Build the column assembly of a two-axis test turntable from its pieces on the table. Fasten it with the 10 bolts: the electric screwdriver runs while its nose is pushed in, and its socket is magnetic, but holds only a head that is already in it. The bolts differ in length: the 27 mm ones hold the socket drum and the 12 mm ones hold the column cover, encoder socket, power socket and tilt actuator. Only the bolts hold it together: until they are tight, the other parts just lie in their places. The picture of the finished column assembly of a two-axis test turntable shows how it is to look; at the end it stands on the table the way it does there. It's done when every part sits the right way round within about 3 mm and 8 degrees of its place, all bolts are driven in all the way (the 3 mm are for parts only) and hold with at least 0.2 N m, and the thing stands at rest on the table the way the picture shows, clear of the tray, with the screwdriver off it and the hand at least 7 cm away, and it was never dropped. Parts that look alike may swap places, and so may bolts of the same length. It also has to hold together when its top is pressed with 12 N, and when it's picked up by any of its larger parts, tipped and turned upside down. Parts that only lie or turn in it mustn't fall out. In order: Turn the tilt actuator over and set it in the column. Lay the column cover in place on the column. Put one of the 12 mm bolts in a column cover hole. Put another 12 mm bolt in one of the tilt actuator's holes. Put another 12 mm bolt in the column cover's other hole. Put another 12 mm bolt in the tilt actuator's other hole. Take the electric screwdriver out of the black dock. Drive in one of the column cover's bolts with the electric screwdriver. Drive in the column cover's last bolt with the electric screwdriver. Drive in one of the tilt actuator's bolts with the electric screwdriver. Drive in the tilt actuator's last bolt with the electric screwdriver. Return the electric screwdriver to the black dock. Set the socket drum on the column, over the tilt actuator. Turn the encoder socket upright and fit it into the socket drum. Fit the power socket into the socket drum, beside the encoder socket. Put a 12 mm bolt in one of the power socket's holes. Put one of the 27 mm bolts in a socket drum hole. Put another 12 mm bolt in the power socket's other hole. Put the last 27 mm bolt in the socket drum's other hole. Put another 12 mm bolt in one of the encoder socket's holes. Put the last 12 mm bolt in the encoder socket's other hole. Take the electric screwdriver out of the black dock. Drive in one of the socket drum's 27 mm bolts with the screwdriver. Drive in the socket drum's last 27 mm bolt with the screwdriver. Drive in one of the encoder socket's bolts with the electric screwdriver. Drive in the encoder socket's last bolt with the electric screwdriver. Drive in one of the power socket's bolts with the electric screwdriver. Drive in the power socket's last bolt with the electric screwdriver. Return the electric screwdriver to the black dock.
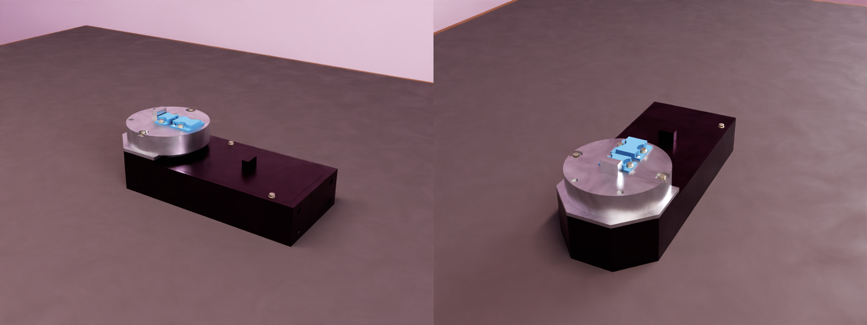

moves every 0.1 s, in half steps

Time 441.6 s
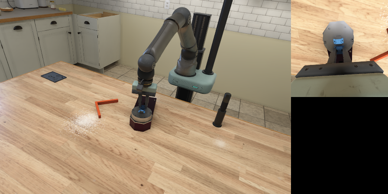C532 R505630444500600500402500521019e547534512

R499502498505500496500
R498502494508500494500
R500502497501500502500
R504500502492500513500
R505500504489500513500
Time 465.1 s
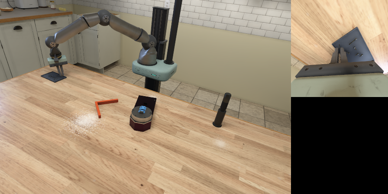C532 R362645548505599510411509456006e435553578

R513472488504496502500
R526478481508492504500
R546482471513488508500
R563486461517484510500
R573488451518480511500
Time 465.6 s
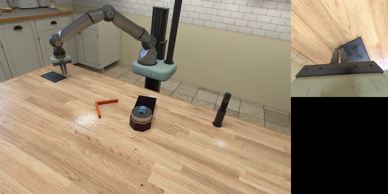C532 R372639541499598519415509449006e443545572

R575490447517480513500
R577488443515480514500
R578488440517480513500
R576488441518480514500
R575490447516482515500
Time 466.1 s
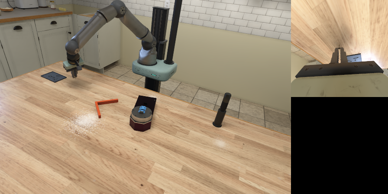C532 R394636525481592533425508434006e461536559

R574488448515482517500
R569488449515480517500
R571490445515480517500
R573494441513480518500
R575492440513480518500
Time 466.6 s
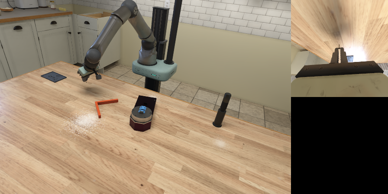C532 R415633509459583539438506422006e478534548

R575486443513482518500
R575486443511482519500
R576488444511480519500
R573490444511480519500
R572490442510482520500
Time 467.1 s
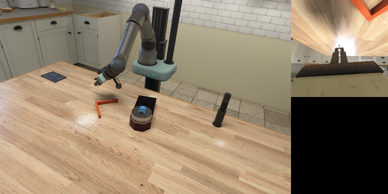C532 R434629494440570539451506413006e495537539

R573490441508482521500
R573490441507480520500
R572490442507480520500
R568490445508480521500
R570488446507480522500
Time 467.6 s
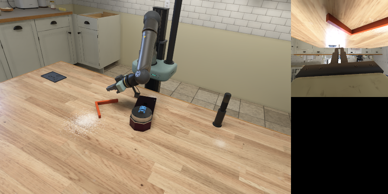C532 R457626476420552530468505405006e512545531

R572486447504482522500
R576486444504482522500
R575484440504480522500
R575484437504480522500
R574486435501480522500
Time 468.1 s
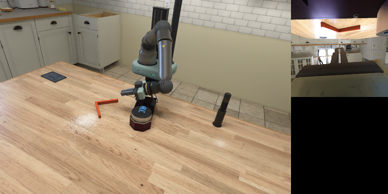C532 R478622460407533515485504401006e528556526

R576488434501480522500
R577490439501480522500
R570494446500482520500
R558496457500486517500
R539502472499490513500
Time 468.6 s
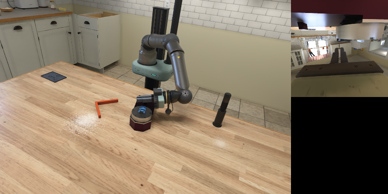C532 R499620444401514499501503400006e541572523

R523512483
R510516493500498503500
R503516498
R501512502
R501508502
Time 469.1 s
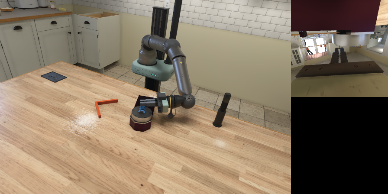C532 R502623442401511497504503400006e543578523

R500506500
hold
hold
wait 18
R500502500502500499500
R501506502
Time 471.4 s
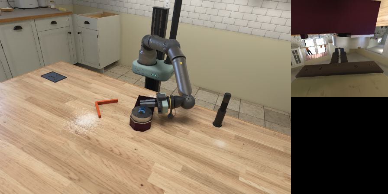C532 R502624442401511497504504400006e543578522

R500508500
R502506499
R503504500
hold
R501502502
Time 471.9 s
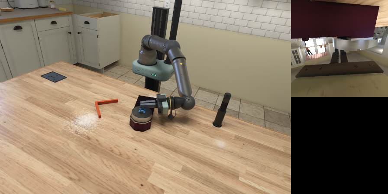C532 R502626442401511497504504400006e543579522

R500500503
R498500501
R497500500
R499500498
R500500497
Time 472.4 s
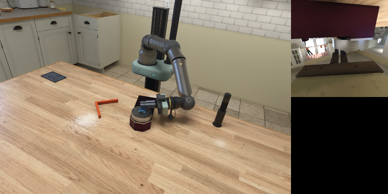C532 R502626442401511497504504400006e543579522

hold
R502500499
R503500500
R502500503
hold
hold
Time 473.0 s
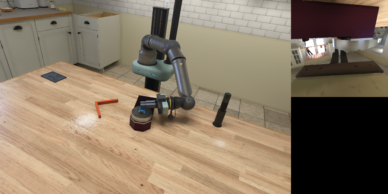C532 R502626442401511497504504400006e543579522

R500500500
hold
hold
hold
R500502500
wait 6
R500500500500500500515
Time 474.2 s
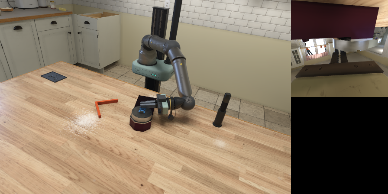C532 R502626442401511497504504400006e543579522

R500500500500500500505
hold
hold
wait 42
R500496500
R500492500
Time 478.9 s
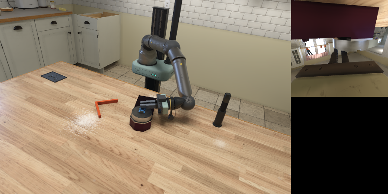C532 R502626442401511497504504400011e543579522

R500484500
R499478498
R497472500
R492472503500500497504
R479478513501500487500
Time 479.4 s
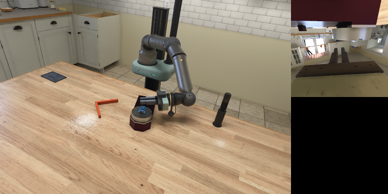C532 R501619442401512497504504400015e543574523

R464490522502502479500
R445502533502502469500
R432512543502502459500
R425516550501504454500
R426520552502504452500
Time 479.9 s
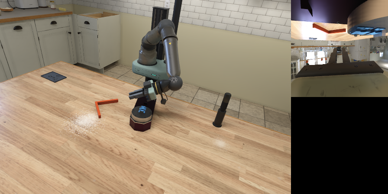C532 R485620452410543499503504400015e529550529

R425520550500504450500
R425516550502504452500
R427516549502506452500
R428516548501510454500
R426516547500518460500
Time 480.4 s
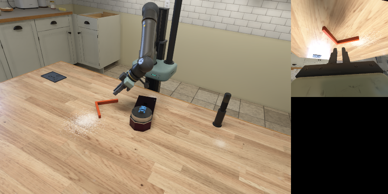C532 R463625466438578504499504400015e505533540

R423518547498528464500
R424518551497542472500
R426514552496552481500
R425512553495558484500
R422510553494560485500
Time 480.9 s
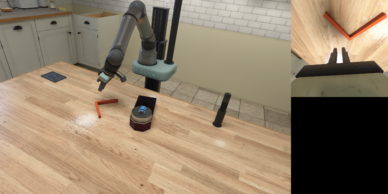C532 R441630481465591520459504409015e487534544

R424512551492560486500
R426512552492560489500
R425512553490560490500
R425510553487560489500
R424510551487560492500
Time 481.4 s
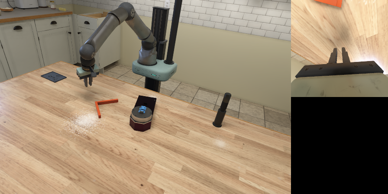C532 R420633496490596524416505446015e471538549

R424508549487560492500
R429508545486560495500
R431510541489562498500
R441510531492564499500
R451510524493566500500
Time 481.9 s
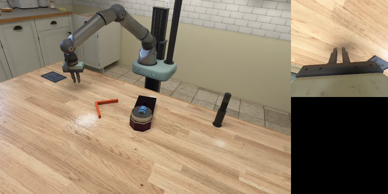C532 R401636509506599514400505504015e458542555

R461506521497568502500
R469502518500570500500
R469500515500570500500
R471504514500570500500
R471504514500570500500
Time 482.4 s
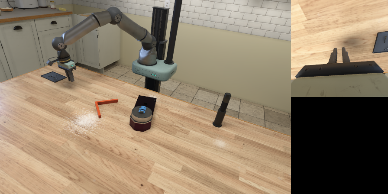C532 R393637514513599506425505566015e453547557

R467502517500570500500
R469504515500568500500
R471506514500568500500
R469504513500570500500
R468504514500570500500
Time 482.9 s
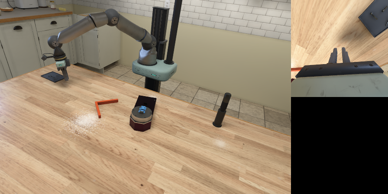C532 R385638517514599497483505598015e449550558

R467504517500570500500
R469504518500570500500
R469504518500570500500
R469504518501570502500
R469504518501570502500
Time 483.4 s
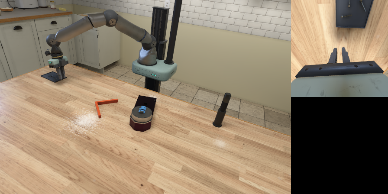C532 R376639521509599489550505587015e447551559

R466504515498570501500
R465506516500570500500
R466506518500570500500
R467504517500570500500
R467502519500570500500
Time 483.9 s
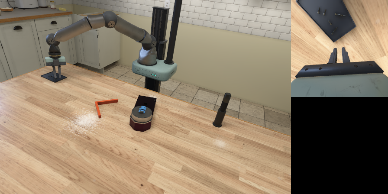C532 R366640524500599485593505535015e446553559

R466504518500570500500
R467506519501570502500
R469508515501562502500
R476510511498554501500
R482516509500540500500
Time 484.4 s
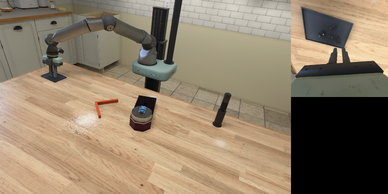C532 R356642528491599488596505474015e445557557

R489518506500526500500
R494516505500512500500
R498512504
hold
hold
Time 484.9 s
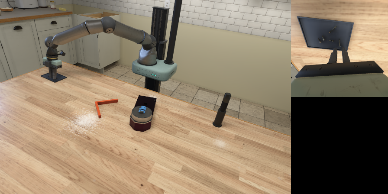C532 R354646530490599489593505463015e444560556

hold
hold
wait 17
R500502500500500500495
hold
R503504500
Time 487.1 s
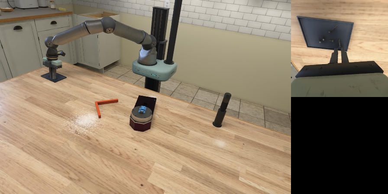C532 R354646530490599489593505463010e444560556

R503508500
R500510500500498500500
R500510500
R500508500
R502506499
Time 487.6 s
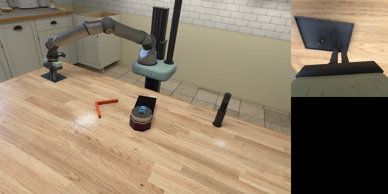C532 R354648530490599489593505464010e444561556

R501506502
R501506502
R500506500
hold
R500500500
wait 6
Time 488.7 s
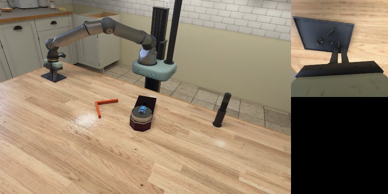C532 R355649530490599489593505464010e444561556

R500500500500500500490
hold
hold
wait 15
R499496498
R499492498
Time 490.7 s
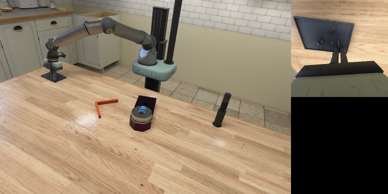C532 R355648530490599489593505464006e444561556

R500484500
R500478500
R502474499
R506474495498498501500
R518474487494496502500
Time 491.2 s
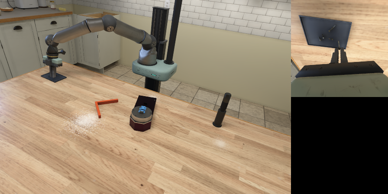C532 R356642529490599487593505464006e445558556

R531474475490494503500
R550480463485490503500
R566486451481486504500
R573486444476484505500
R577486439476484505500
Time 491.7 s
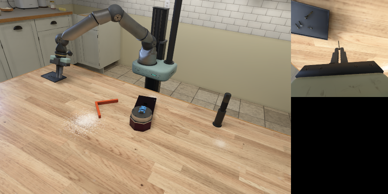C532 R372637517488594469597504475006e455543558

R575486440475484503500
R575486440474484502500
R576488441474484502500
R578490440474482502500
R582488442476482501500
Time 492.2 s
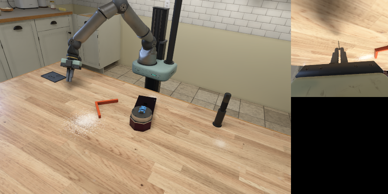C532 R394633500492584446599503490006e461531565

R581488445474484499500
R583488441474484499500
R582488440474484499500
R582484440473484497500e504494505
R579482442475484496500
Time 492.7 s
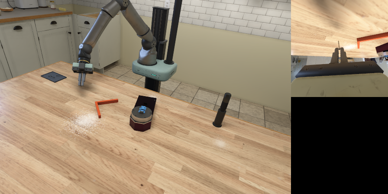C532 R417629485503568427600501505006e463527569

R580484444475484496500
R583486444475484496500
R584486446476484495500
R585486447475482493500
R584484448474484492500
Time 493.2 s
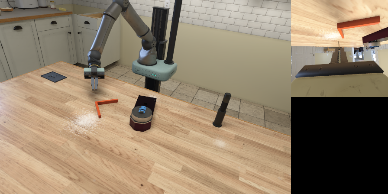C532 R441625470518549415598499521006e462529567

R582486447474484492500
R581486445475484493500
R578486447477484492500
R582482450476484491500
R583482451474484489500
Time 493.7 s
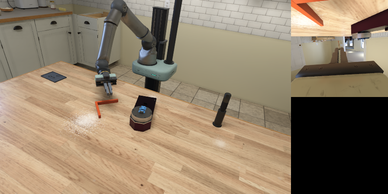C532 R464621455535526410593498536006e461536560

R583484451476484488500
R582486450479484488500
R581486448479486488500
R574486453479486488500
R563492461482488489500
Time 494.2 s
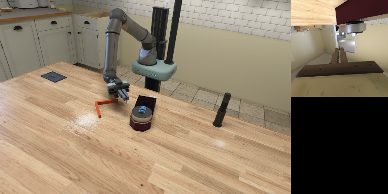C532 R485618442550503413587497549006e460547549

R549500469487490492500
R530508480492494496500
R516512491495498496500
R505514496
R502514499
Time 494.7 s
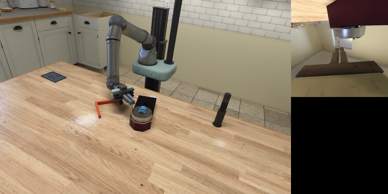C532 R491620438553496415585497553006e460555543

R500512500
hold
R498502501
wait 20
R502502499
R502504499
